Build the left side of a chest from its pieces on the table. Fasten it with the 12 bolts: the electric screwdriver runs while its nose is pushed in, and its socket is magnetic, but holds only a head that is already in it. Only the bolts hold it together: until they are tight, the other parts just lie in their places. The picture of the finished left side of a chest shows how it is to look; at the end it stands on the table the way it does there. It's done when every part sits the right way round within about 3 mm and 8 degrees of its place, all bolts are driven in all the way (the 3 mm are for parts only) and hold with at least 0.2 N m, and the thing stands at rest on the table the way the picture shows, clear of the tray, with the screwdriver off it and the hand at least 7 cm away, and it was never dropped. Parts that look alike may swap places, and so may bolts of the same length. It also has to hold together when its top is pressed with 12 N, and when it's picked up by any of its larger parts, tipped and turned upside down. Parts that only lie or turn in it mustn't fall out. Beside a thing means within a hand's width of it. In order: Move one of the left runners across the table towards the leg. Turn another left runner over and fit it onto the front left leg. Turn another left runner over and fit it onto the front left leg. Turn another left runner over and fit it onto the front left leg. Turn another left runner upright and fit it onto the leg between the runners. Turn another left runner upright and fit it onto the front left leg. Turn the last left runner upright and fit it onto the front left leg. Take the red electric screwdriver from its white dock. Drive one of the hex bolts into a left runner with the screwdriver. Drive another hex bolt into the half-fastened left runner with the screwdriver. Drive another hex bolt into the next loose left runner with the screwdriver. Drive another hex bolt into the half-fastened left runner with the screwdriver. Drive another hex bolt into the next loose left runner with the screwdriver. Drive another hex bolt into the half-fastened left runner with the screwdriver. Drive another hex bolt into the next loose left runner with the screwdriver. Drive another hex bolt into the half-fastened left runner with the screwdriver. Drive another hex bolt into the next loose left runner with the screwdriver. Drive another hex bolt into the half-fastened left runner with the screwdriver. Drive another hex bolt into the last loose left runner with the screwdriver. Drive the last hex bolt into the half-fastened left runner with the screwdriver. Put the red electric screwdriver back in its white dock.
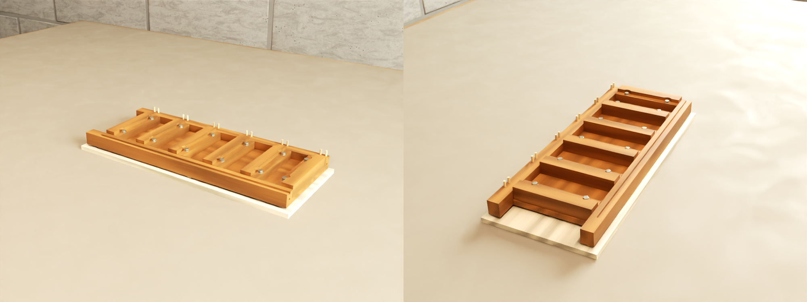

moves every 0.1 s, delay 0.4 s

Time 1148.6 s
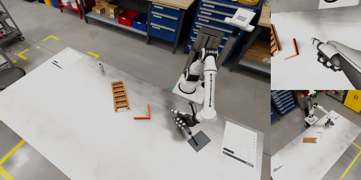C551 R565756376416549478525572565000t592636614i531554586m507551577r483552568l460554586e626663460

R500497499497497502500
R501497500498498501500
hold
hold
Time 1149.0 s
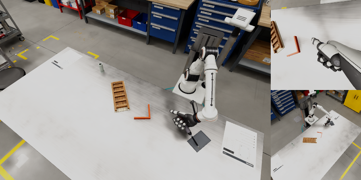C551 R564754374413541472517577561000t592636614i531554586m507551577r483552568l460554586e627662462

hold
hold
hold
hold
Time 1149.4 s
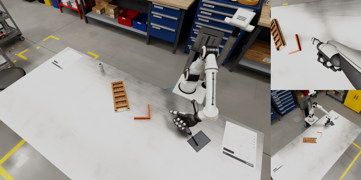C551 R564753373413537468512580559000t592636614i531554586m507551577r483552568l460554586e628661463

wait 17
R499499501
R500501501
R500502500
R501502499
R501502499
R501501499
R501500499
R502499499
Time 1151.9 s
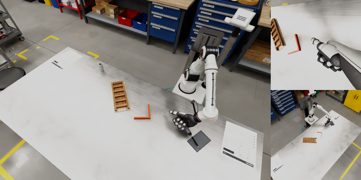C551 R564754372413537468512579560000t592636614i531554586m507551577r483552568l460554586e628662463

R502499498
hold
hold
R500498501
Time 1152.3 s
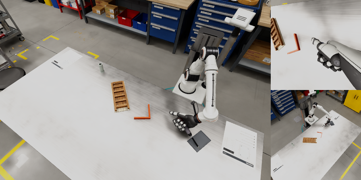C551 R565755372413537468512580559000t592636614i531554586m507551577r483552568l460554586e628662462

R500497501
R500496500
R501496500
hold
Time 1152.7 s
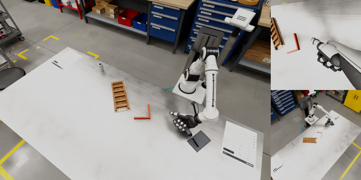C551 R565755371413537468512580559000t592636614i531554586m507551577r483552568l460554586e628662461

R500498501
R499498502
R499498503
R498497505
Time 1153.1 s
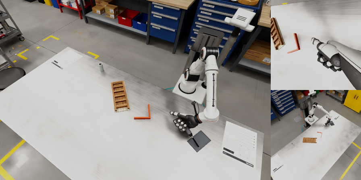C551 R565754371413537468512580559000t592636614i531554586m507551577r483552568l460554586e628662461

R497497505
R497497505
R497498504
hold
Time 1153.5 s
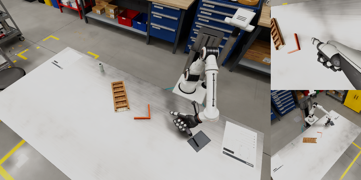C551 R565754371413537468512579560000t592636614i531554586m507551577r483552568l460554586e628662462

R500499502
hold
hold
hold
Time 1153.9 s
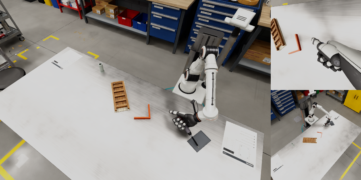C551 R564753373413537468512580559000t592636614i531554586m507551577r483552568l460554586e628661463

hold
hold
hold
hold
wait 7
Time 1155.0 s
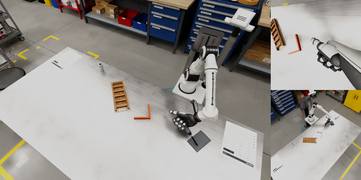C551 R564753373413537468512579560000t592636614i531554586m507551577r483552568l460554586e628661463

hold
hold
hold
hold
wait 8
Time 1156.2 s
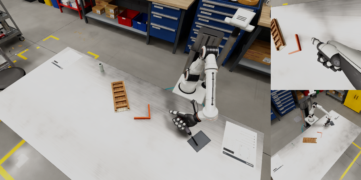C551 R564753373413537468512579560000t592636614i531554586m507551577r483552568l460554586e628661463

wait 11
R500497502
R500491505497501498500
R501486508495503497500
R505487515493507494500
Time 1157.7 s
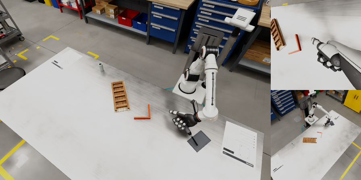C551 R564753373413537468512579560000t592636614i531554586m507551577r483552568l460554586e628661463

R509492521493510491500
R511496524493512490500
R512499524493513489500
R513502522493514488500
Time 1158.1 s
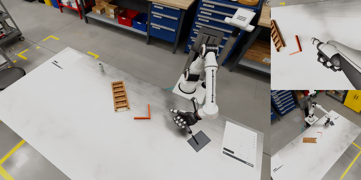C551 R564750375412537469515582555000t592636614i531554586m507551577r483552568l460554586e628660467

R515503520494514488500
R518504518494514487500
R519503517494514487500
R519503518495514487500
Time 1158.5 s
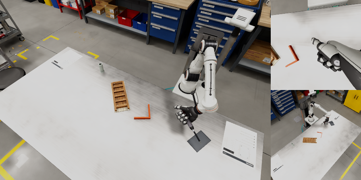C551 R570750386413546480535584541000t592636614i531554586m507551577r483552568l460554586e628658476

R518503520495514488500
R515502524495514488500
R510501529496515489500
R502501536496516490500
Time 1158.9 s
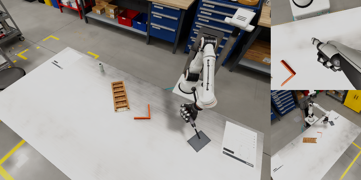C551 R578752395419559494556579524000t592636614i531554586m507551577r483552568l460554586e629657482

R497502541497517492500
R495502541497518492500
R496503538497518493500
R497502535498517493500
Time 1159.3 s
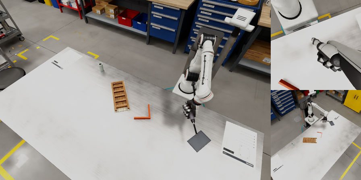C551 R585755407429570506570571505000t592636614i531554586m507551577r483552568l460554586e630656490

R497502532498517493500
R497502528497518494500
R499503525497518494500
R503503518497517493500
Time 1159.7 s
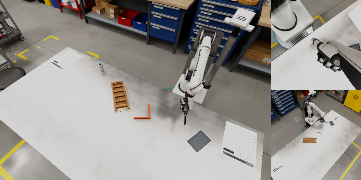C551 R584757425440577520575563483000t592636614i531554586m507551577r483552568l460554586e634657503

R507502511497516493500
R509502506496515492500
R510501503495515492500
R509500500495515492500
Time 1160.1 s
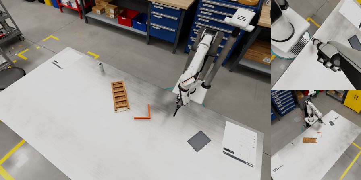C551 R585759438454583531573555460000t592636614i531554586m507551577r483552568l460554586e640658509

R508498498495515492500
R506497497495516492500
R505496495495516492500
R503495494494515492500
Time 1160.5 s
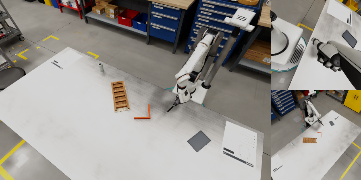C551 R590760440473590535567544440000t592636614i531554586m507551577r483552568l460554586e643659510

R501494493494515493500
R500493491495515493500
R498492490495515492500
R496490490494516492500
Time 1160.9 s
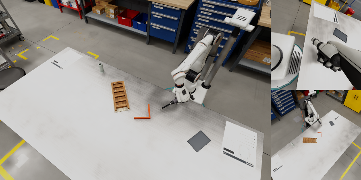C551 R595760438493594533555531423000t592636614i531554586m507551577r483552568l460554586e645659509

R495489489494516493500
R493490489494515493500
R490490489494515493500
R488488489494515493500
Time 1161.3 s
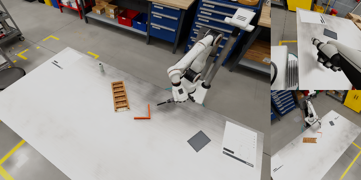C551 R595757434512596526538519410000t592636614i531554586m507551577r483552568l460554586e646659506

R487487490494514494500
R492492494496508497500
R497497498
R500499500
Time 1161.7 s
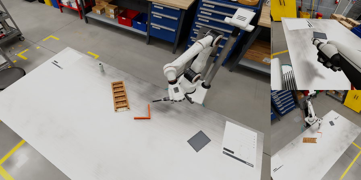C551 R593753428529595513517508402000t592636614i531554586m507551577r483552568l460554586e646658503

hold
R500499500500500503500
R495496498498503501500
R488490494496509497500
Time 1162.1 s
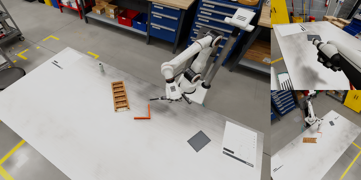C551 R591750425535593506508503400000t592636614i531554586m507551577r483552568l460554586e645658501

R481486491494514494500
R478484491493515493500
R475483491493515493500
R474483492493515493500
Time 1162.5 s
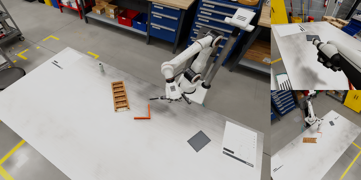C551 R589749424536593503504501400000t592636614i531554586m507551577r483552568l460554586e645658501

R471483493493515493500
R469482494493515494500
R466481496493515494500
R464482499492514494500
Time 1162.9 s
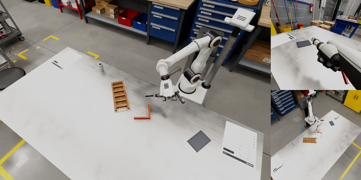C551 R578741418547587482478491403000t592636614i531554586m507551577r483552568l460554586e641657497

R460484503493514495500
R456487509494514496500
R453489514495514497500
R452490517496514498500
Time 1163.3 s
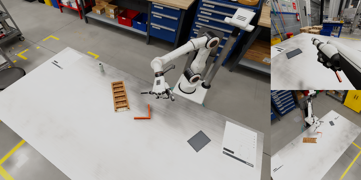C551 R566734415550579464458486410000t592636614i531554586m507551577r483552568l460554586e637657495

R451490519496513498500
R452491519495512498500
R452491520495512499500
R454491522495511499500
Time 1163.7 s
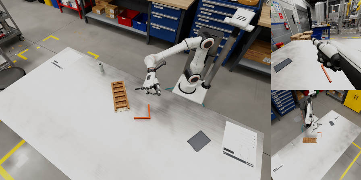C551 R546728418547570447440482422000t592636614i531554586m507551577r483552568l460554586e628656493

R456491522496511499500
R456492522496511499500
R460489520494511499500
R464486518491511497500
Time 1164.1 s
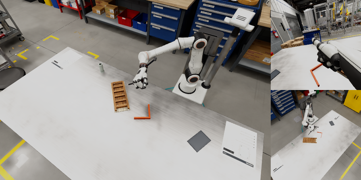C551 R522723427539562432425479437000t592636614i531554586m507551577r483552568l460554586e614658493

R471483515490511497500
R477484512491510497500
R481485511491508497500
R482486511491507497500
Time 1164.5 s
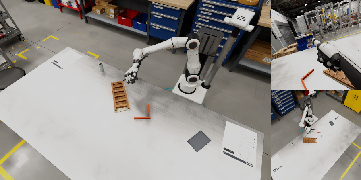C551 R505719435532554422416477450000t592636614i531554586m507551577r483552568l460554586e606660495

R482487512491508497500
R482488513491508496500
R483488514491507496500
R484488515491507496500
